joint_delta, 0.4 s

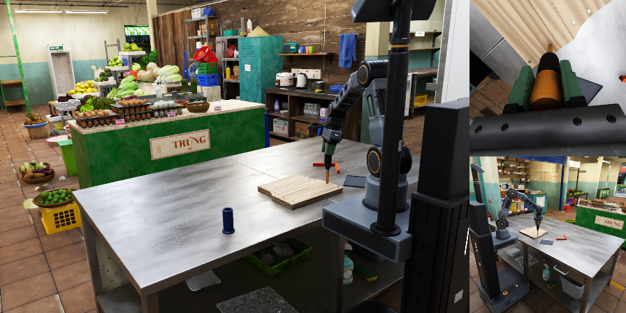R joints 22 17 111 15 53 83, 459 -122 947, 9 18 -98, 91 -42 0, 32. Torso joints 455. Base. Camera -700 1111 1415, 81 -51 -28, -54 -84 -4

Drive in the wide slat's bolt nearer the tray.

R498503504498493502468 B500500500
